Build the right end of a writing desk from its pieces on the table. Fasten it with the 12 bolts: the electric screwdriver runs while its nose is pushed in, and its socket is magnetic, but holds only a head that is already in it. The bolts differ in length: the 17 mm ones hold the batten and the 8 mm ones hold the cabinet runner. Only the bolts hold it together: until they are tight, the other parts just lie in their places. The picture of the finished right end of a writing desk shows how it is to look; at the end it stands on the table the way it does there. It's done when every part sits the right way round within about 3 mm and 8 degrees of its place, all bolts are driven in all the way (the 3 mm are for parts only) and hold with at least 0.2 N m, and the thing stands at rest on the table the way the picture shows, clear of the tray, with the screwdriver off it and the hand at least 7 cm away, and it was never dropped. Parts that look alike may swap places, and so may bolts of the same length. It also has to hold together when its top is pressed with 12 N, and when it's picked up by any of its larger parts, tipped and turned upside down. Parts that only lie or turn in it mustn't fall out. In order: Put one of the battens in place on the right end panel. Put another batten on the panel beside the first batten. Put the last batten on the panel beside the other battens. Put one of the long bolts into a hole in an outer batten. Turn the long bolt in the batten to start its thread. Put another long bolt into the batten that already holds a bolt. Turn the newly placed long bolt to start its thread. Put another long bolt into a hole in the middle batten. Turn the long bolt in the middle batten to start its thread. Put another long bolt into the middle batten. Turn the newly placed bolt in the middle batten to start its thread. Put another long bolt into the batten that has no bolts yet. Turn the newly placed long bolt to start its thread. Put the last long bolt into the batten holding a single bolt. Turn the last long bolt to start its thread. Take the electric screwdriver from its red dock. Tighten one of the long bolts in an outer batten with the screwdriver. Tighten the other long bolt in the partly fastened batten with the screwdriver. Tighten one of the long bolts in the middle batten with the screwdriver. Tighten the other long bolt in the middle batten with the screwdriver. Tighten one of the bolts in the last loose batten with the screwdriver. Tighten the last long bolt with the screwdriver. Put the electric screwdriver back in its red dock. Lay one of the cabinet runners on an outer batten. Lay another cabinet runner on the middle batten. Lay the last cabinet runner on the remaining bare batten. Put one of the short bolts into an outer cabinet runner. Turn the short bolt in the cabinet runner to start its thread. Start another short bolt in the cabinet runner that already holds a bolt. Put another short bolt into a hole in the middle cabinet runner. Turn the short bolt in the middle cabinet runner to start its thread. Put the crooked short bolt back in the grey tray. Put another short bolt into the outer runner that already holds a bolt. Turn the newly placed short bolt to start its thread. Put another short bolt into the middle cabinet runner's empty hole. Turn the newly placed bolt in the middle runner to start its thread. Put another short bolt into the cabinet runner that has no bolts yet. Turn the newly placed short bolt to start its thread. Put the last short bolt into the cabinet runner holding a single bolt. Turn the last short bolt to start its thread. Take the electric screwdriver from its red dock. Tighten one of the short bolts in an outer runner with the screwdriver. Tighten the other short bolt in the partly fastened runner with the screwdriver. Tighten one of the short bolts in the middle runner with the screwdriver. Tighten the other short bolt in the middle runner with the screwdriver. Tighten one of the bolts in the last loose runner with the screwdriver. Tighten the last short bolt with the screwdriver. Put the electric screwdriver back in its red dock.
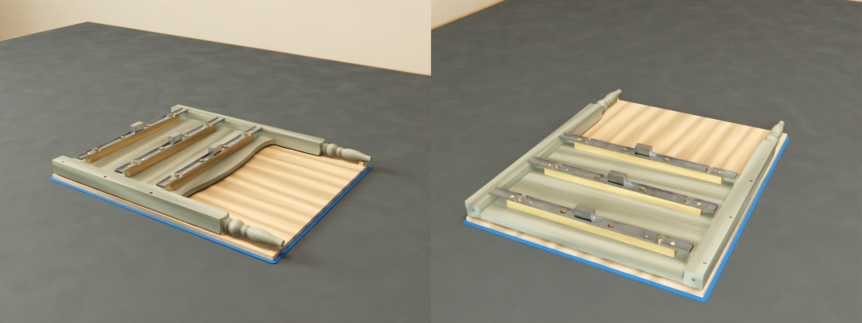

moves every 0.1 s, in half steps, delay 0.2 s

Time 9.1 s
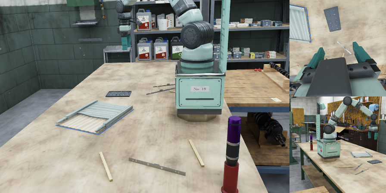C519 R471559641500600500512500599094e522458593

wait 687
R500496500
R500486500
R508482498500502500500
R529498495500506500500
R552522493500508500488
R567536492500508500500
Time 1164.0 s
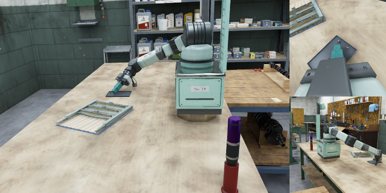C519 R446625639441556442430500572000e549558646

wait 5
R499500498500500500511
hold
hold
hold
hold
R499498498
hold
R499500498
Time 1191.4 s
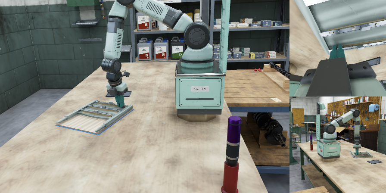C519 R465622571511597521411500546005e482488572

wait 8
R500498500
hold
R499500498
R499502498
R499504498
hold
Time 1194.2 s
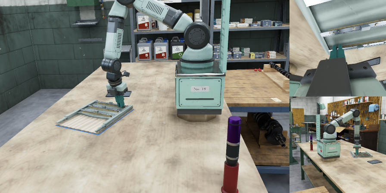C519 R465622571511597521411500546005e482488572

R498502501
R498504501
R500500500
hold
hold
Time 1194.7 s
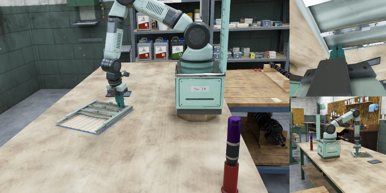C519 R465622571511597521411500546005e482488572

hold
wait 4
R500500500500500500514
R500500500500500500509
hold
hold
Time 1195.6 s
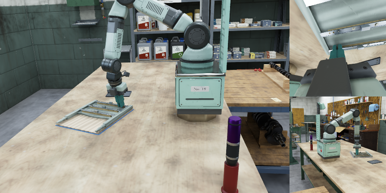C519 R465622571511597521411500546005e482488572

hold
hold
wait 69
R500496500
R500494500
R500490500
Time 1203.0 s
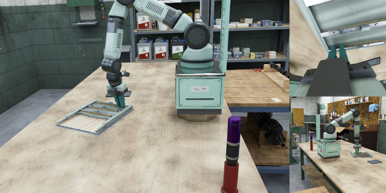C519 R465622571511597521411500546014e482488572

R501490502
R501492502499504503500
R500496500497508504500
R499498498494514505500
R499498498490518507500
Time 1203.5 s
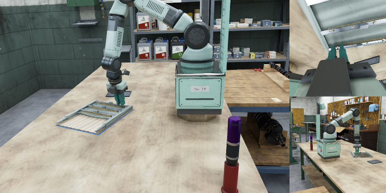C519 R465620571510597520412499548014e483486573

R502498499488522508500
R501498497487524511500
R500500500487524511500
R498500501488522508500
R501500502490520507500
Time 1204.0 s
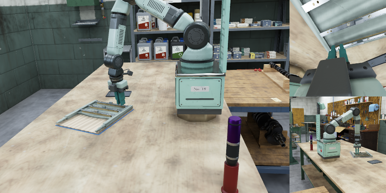C519 R465619571506599509422499563014e486484578

R501498502492516506503
R501498502494512505500
R502498504495508504497
R506498508
R508498512
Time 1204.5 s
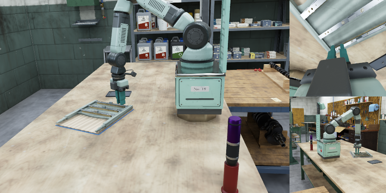C519 R465619571501600501433500574017e487483581

R507500510
R506500508
hold
hold
hold
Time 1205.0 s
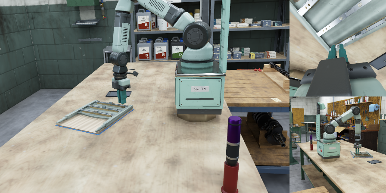C519 R467619574500600500434500575013e488482582

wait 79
R500502500
R500506500
R500510500
R500508500
R500506500
R500504500
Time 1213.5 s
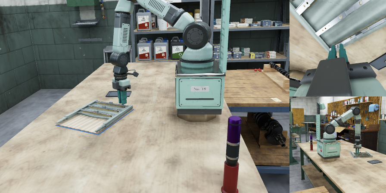C519 R467620574500600500434500575013e487483581

R500504500
R500504500
hold
hold
hold
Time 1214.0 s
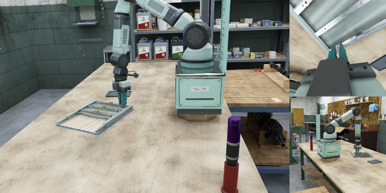C519 R467622574500600500434500575013e486484581

hold
hold
hold
hold
hold
R500502500
R500504500
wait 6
R500500500500500500497
hold
hold
hold
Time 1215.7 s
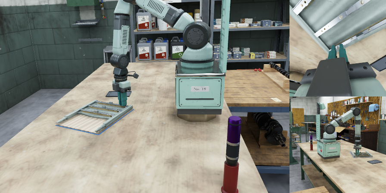C519 R467622574500600500434500575013e486484581

R500500500500500500497
hold
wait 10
R501498502
hold
hold
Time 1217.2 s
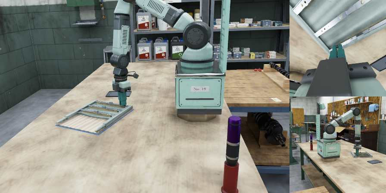C519 R467622574500600500434500575007e486484581

R503498501
hold
hold
R501498502
R501496502
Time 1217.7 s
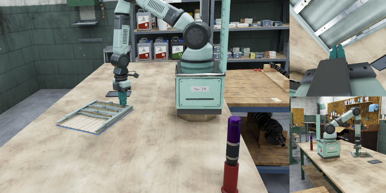C519 R467622574500600500434500575007e487484581

R504496503
hold
R501498502500500500497
hold
R500500500
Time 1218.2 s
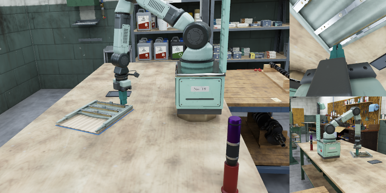C519 R467621575500600500434500575004e487483581

hold
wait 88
R500500500500500500507
R500498500
R500494500500500500516
R499494498
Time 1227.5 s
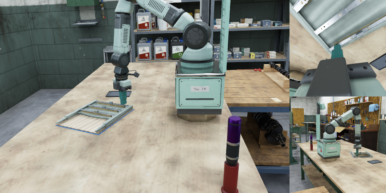C519 R467621575500600500434500575011e487483581

R496494495500500500506
R493496495
R494496496
hold
hold
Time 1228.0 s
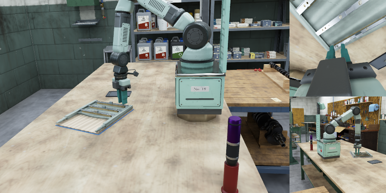C519 R466619574500600500434500575022e488482582

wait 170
R499500498500502500500
R499500498500506500500
R500500500500510500500
R500500500500516500500
R500500500500522500503
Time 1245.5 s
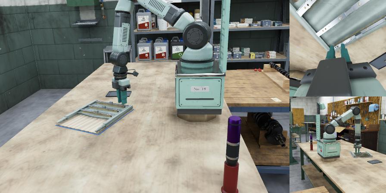C519 R466619574500600500436500577022e488482582

R500500500500528500500
R500500500500534500500
R500500500500536500494
R500498500500538500500
R500498500500538500500
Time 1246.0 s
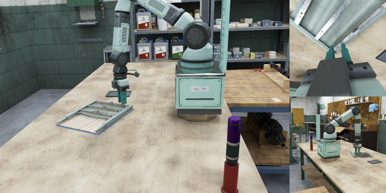C519 R466619574500600500460500592025e487482579

R500500500500536500500
R500500500500538500500
R499500498500536500500
R500500500500536500500
R500500500500534500497
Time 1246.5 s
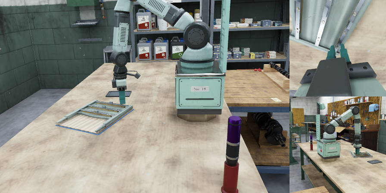C519 R466619574500600500491500600020e487481576

R500500500500530500507
R500500500500526500500
R500500500500524500500
R500500500500520500500
R500500500500514500500
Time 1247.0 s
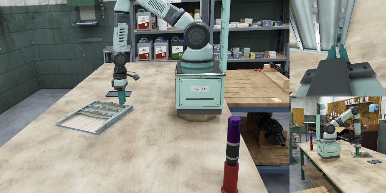C519 R466619574500600500520500598017e487481575

R500500500500510500500
R500500500500508500500
R499500498500506500500
R501500497500504500500
R501500497
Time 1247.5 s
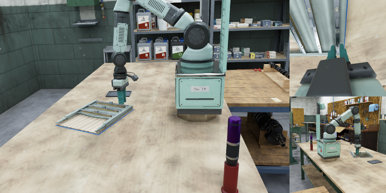C519 R466619573500600500531500595017e486481574

hold
hold
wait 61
R500502500500500500497
R500504500
R503508501500500500507
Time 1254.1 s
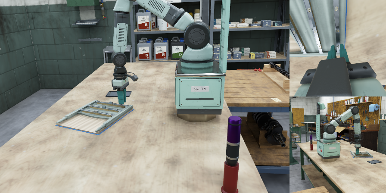C519 R466619573500600500532500595017e486481574

R503508501
R503508501
R500506500
R500504500
hold
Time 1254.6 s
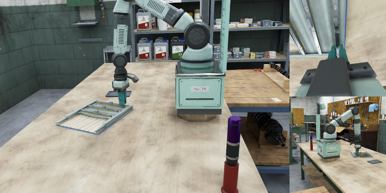C519 R467621573500600500532500595014e485483573

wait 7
R500502500
hold
R500502500
hold
hold
hold
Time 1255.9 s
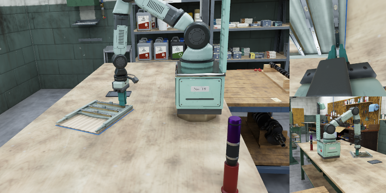C519 R467622573500600500532500595014e485483573

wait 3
R500500500500500500497
hold
hold
R500500500500500500497
hold
R500500500500500500497
hold
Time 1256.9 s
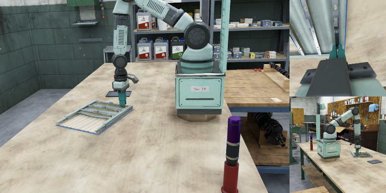C519 R467622573500600500532500595005e485483573

hold
hold
R500500500
hold
hold
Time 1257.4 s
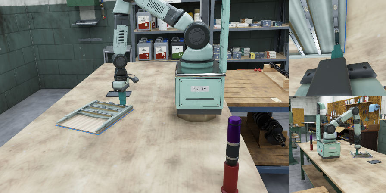C519 R467621573500600500532500595000e485483573

hold
hold
hold
hold
hold
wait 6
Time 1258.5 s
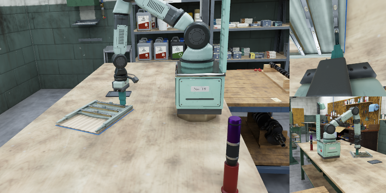C519 R467621573500600500532500595000e485483573

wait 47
R500498500
R500494500500500500509
R500492500
R500492500500500500516
R500492500
R500492500
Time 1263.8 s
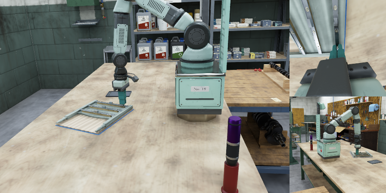C519 R467620573500600500532500595016e486482574

hold
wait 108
R500502500500500500503
R500506500500502500500
R499508498500504500497
R499508498500506500500
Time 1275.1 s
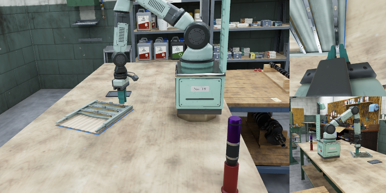C519 R467619573500600500533500595016e486481574

R500508500
R502508499500502500500
R502506499
R500504500
hold
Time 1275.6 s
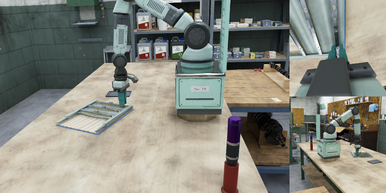C519 R467621573500600500536500593013e485483573

hold
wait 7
R500502500
R500504500
hold
hold
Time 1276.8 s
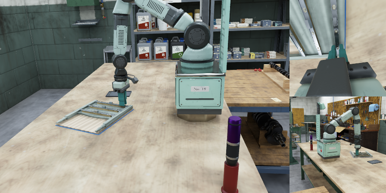C519 R467622573500600500536500593013e485484573

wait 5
R500500500500500500497
hold
hold
R500500500500500500497
hold
hold
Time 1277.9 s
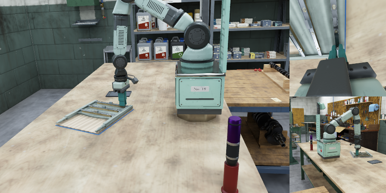C519 R467622573500600500536500593007e485484573

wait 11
R502498499
hold
R502498499
R500498500
R500496500
R502496499
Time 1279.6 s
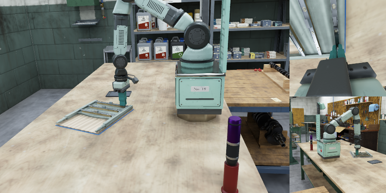C519 R467622573500600500536500593007e485483573

hold
R502498499
R502496499
hold
hold
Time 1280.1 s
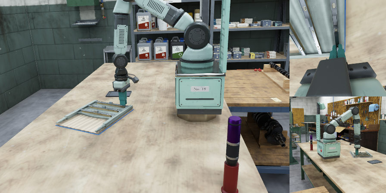C519 R468621573500600500536500593007e485482573

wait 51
R500498500
R499492503500496500500
R496488511500492500500
R490490529500482500500
R483492548500474500500
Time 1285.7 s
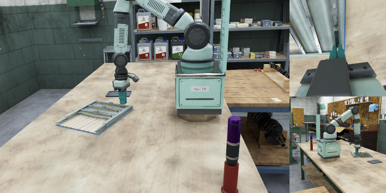C519 R467619574500600500533500594007e486481574

R477494571500468500500
R475496586500466500500
R474496593500466500500
R473496595500466500500
R470498599500466500500
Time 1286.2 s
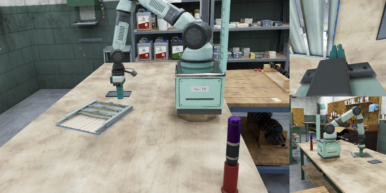C519 R461618592500600500505500600007e492483593

R472502598500468500500
R471504596500468500500
R471506592501468502500
R474510584501470502500
R476514578500472500500
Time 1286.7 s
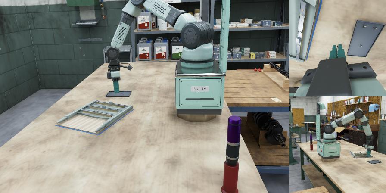C519 R453618618500600500474500597007e500493613

R480514563500474500500
R482516555501478502500
R488514544501482502500
R492512533500484500500
R493512523500488500500
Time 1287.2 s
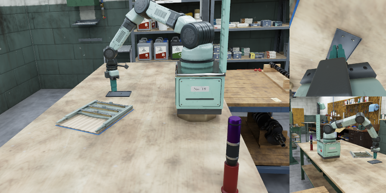C519 R448622635500600500453500588007e503504623

R494512514500490500500
R495510509501492502500
R498508505503494501500
R501508502
R500506500500498500500
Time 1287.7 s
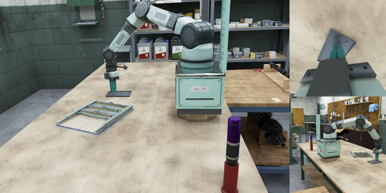C519 R446625639500600501445500583007e503509625

hold
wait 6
R500502500
R501504502
R501504502e505508506
R501504502
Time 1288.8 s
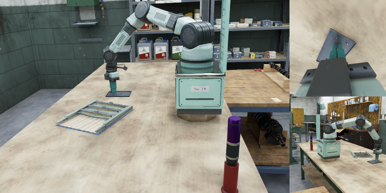C519 R446626639500600500444500583007e503510625

hold
R500502500
R500502500
hold
R500500500
hold
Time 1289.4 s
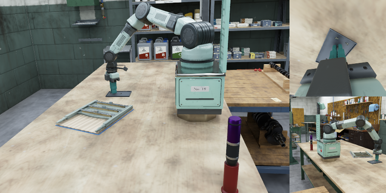C519 R447627639500600500444500583007e503511626

hold
hold
hold
hold
hold
hold
R500500500500500500507
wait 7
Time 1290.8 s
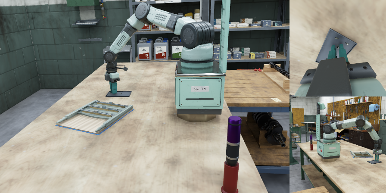C519 R447627639500600500444500583014e503511626

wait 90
R500496500
R500488500
R502474499498500501500
R504460498497500504500
R507448496494500510503
R516440497487502520500
R526446494482504527497
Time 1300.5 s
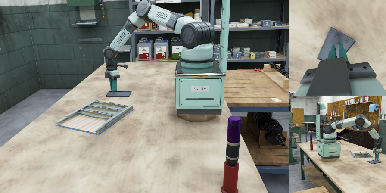C519 R447620639498600499444500583014e508504627

R531468491479504530500
R531490490481502529500
R525506492484502526500
R520516495487502520500
R510520497492502515500
